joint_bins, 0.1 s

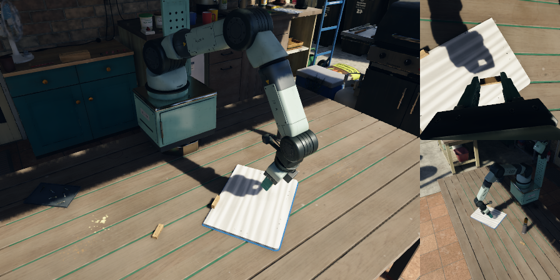R joints -14 62 -5 86 17 57 -13, 443 96 64, -42 10 -90, -16 97 18, 46. Camera 930 -479 697, -69 47 -55, 56 83 1

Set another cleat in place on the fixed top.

129 122 131 139 129 109 120 97
